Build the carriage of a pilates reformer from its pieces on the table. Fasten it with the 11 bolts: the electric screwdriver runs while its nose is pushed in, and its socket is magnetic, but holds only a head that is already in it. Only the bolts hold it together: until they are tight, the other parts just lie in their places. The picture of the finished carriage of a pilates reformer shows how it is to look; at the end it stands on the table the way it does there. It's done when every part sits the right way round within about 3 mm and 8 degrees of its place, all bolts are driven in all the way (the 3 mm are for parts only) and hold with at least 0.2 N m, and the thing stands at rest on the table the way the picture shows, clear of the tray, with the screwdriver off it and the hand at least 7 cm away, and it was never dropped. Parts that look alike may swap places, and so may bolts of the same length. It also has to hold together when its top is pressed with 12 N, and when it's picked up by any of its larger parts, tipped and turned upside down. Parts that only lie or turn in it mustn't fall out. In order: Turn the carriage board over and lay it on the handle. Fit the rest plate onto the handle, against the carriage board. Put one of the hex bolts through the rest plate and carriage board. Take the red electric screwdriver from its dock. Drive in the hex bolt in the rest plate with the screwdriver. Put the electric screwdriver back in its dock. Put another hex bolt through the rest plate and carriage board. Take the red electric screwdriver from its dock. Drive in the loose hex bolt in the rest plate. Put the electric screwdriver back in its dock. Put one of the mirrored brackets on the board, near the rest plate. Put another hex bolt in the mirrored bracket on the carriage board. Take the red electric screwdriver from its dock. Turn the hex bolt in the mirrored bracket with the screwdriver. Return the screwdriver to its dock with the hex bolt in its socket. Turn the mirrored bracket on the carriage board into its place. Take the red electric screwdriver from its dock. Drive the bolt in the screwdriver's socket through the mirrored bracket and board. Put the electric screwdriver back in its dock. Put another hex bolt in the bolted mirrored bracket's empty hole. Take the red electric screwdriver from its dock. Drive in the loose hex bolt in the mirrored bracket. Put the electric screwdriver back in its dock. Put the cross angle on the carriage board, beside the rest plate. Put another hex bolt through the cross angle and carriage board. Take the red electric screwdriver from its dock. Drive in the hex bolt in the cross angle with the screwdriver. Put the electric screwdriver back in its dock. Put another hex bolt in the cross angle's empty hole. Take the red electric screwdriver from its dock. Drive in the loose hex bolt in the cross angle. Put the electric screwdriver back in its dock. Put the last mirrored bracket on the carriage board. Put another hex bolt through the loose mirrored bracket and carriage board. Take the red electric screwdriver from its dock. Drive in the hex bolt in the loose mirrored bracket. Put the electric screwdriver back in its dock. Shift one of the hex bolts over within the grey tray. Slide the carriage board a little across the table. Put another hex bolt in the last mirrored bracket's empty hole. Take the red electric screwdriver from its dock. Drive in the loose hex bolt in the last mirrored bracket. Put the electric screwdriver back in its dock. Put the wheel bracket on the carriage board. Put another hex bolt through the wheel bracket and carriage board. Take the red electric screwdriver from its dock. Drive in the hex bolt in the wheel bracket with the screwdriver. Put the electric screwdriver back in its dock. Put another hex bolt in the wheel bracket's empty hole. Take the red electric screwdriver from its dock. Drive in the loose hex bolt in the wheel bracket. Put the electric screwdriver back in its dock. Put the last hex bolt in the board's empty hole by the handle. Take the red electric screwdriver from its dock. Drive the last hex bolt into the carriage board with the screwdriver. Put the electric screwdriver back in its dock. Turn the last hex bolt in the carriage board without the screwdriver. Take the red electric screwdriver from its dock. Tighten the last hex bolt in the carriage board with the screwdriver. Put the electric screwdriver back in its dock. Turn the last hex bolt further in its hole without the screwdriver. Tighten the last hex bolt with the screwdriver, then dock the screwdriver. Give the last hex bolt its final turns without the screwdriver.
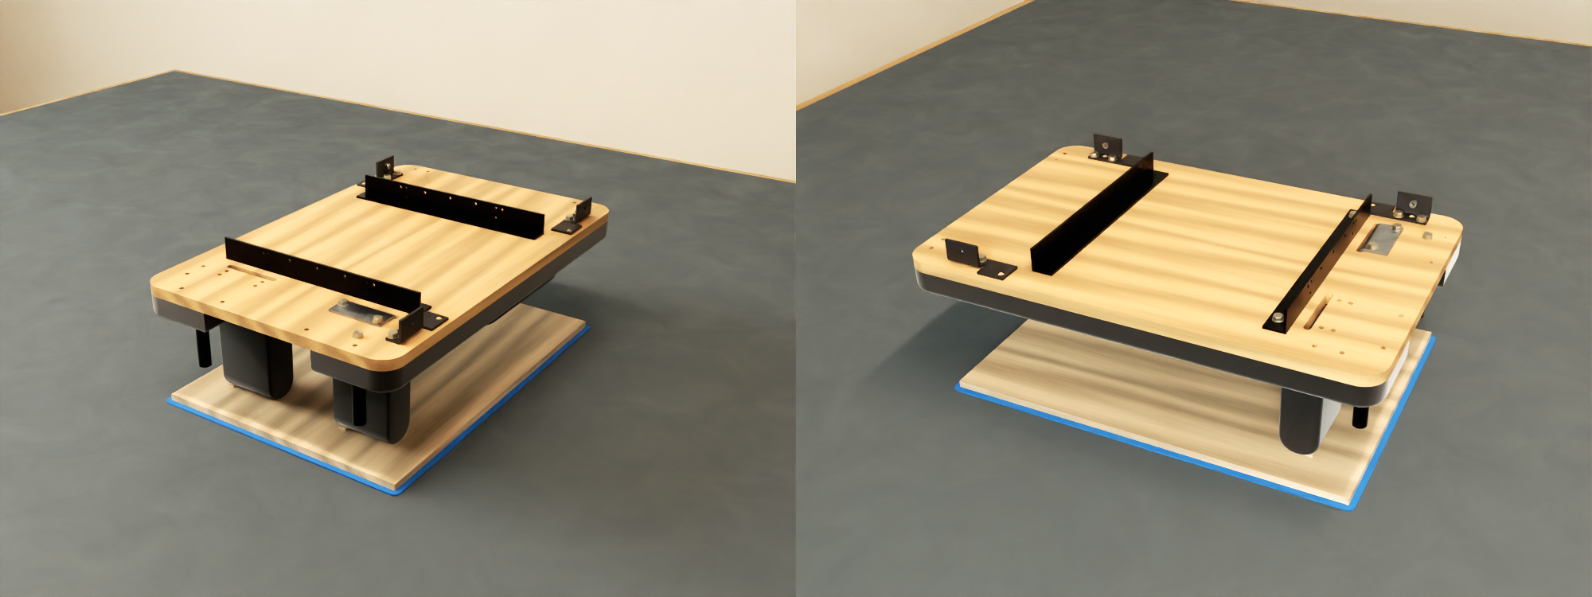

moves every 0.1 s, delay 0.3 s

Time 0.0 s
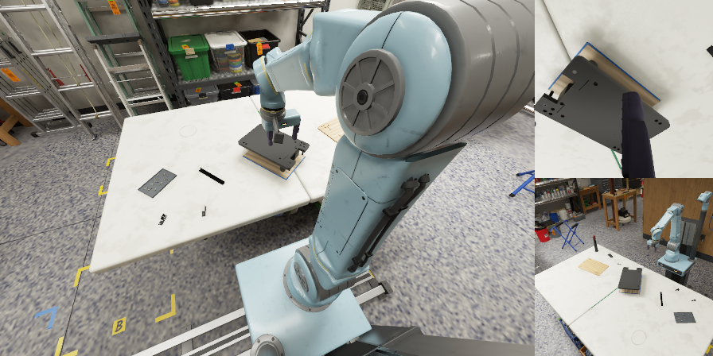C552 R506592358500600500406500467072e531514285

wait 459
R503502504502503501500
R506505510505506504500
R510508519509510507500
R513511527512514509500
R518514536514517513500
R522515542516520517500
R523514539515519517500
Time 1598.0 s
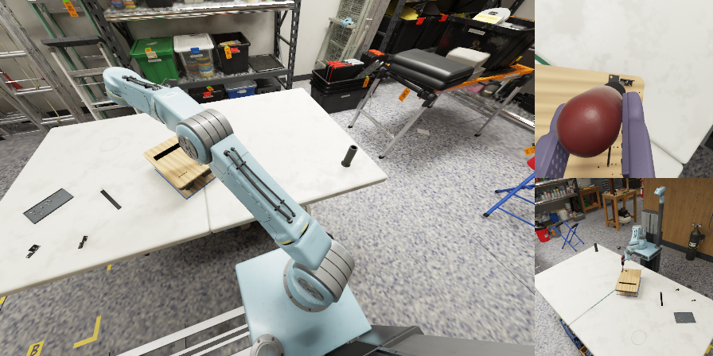C552 R427597396548580537586466462035e468561328

hold
hold
hold
hold
hold
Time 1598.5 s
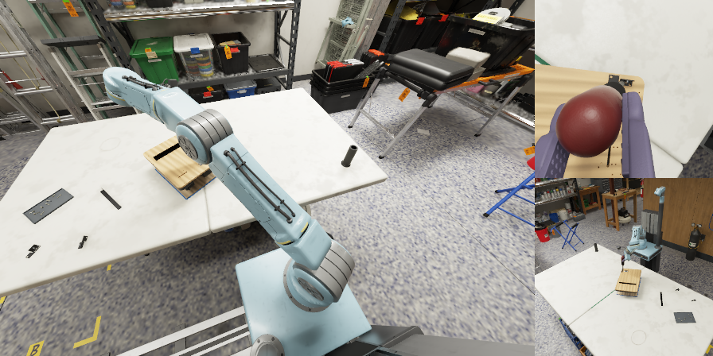C552 R427597396548580537586466462035e468561328

hold
hold
hold
hold
hold
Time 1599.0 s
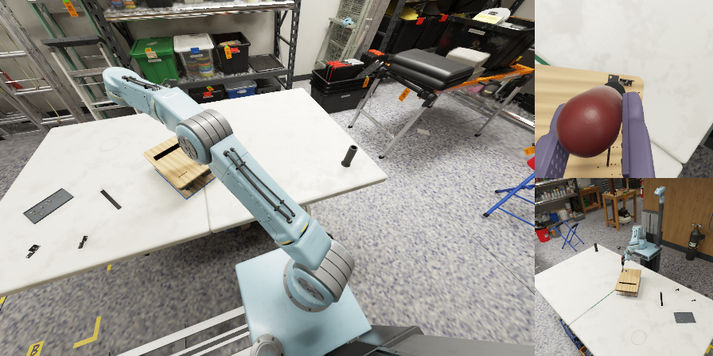C552 R427597396548580537586466462035e468561328

hold
hold
hold
hold
hold
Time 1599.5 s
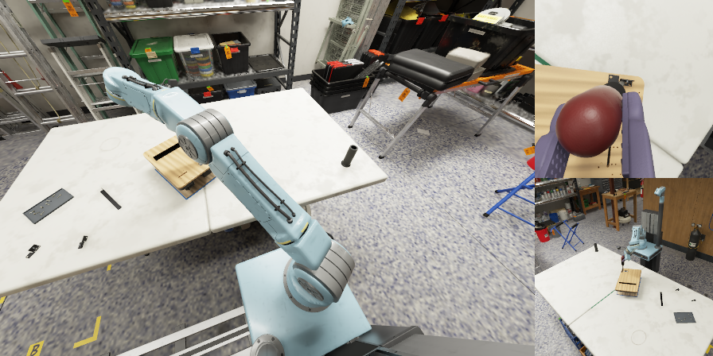C552 R427597396548580537586466462035e468561328

hold
hold
hold
hold
hold
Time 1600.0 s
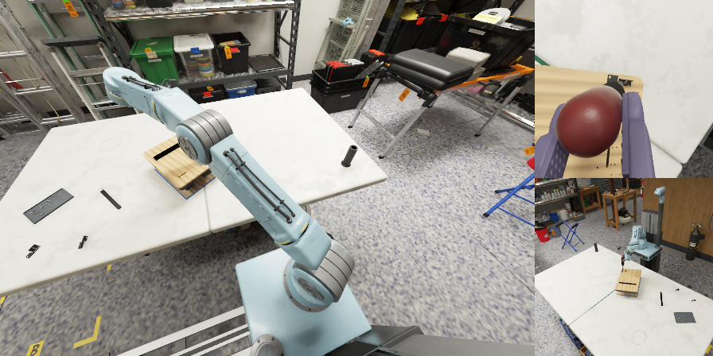C552 R427597396548580537586466462035e468562328

hold
hold
hold
hold
hold
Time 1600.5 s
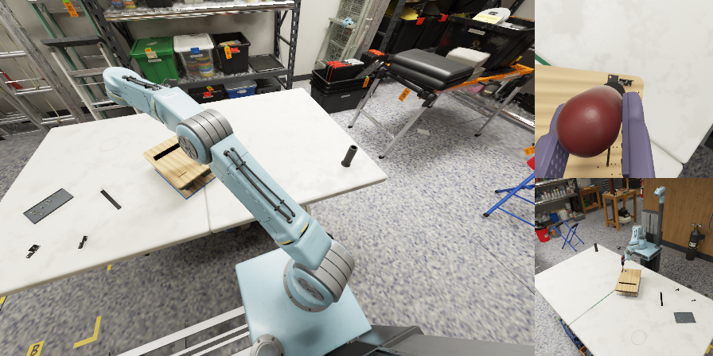C552 R427597396548580537586466462035e468561328

hold
hold
hold
hold
hold
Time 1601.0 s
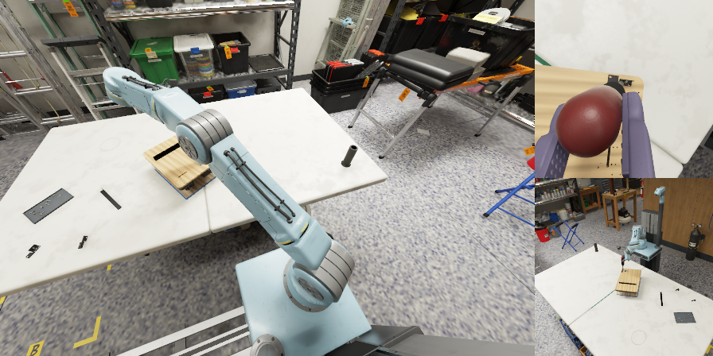C552 R427597396548580537586466462035e468561328

hold
R497507497
R495508498496499495500
R493510499496499493500
R492511500496500492500
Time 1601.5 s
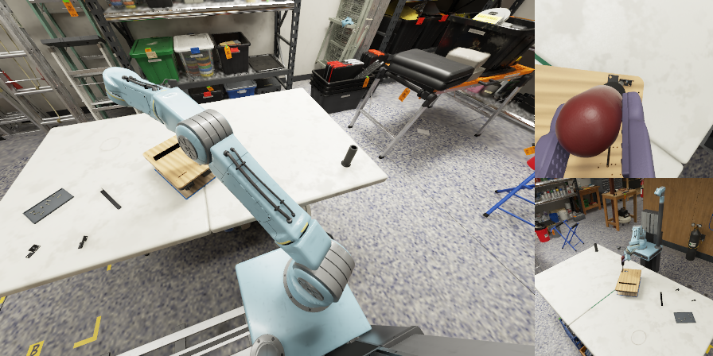C552 R427597396548580537586466462035e468562328

R490512499496499492500
R491514497496499492500
R494515497
R496515497496498495500
hold
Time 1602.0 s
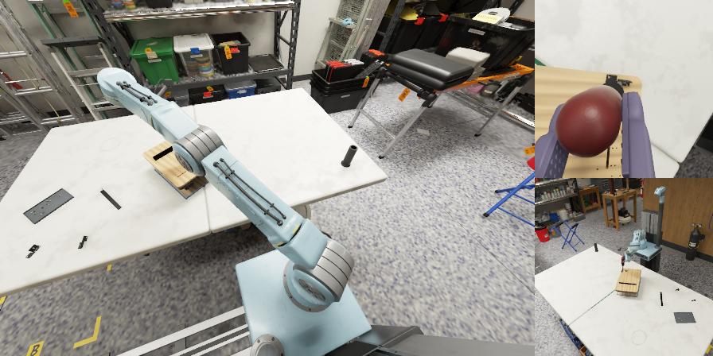C552 R424597397553577536583460462036e461573330

hold
hold
hold
hold
hold
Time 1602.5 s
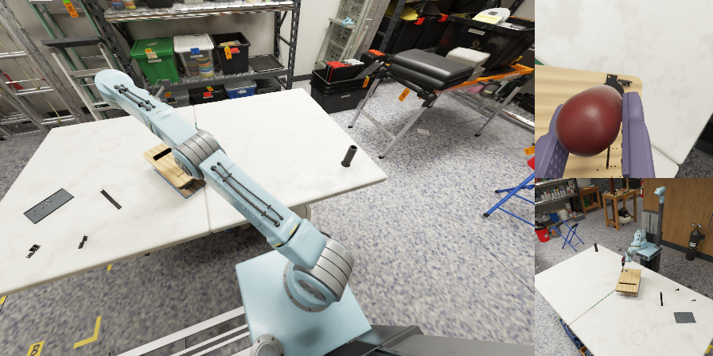C552 R423597397554576537583459463036e459577330

hold
hold
hold
hold
hold
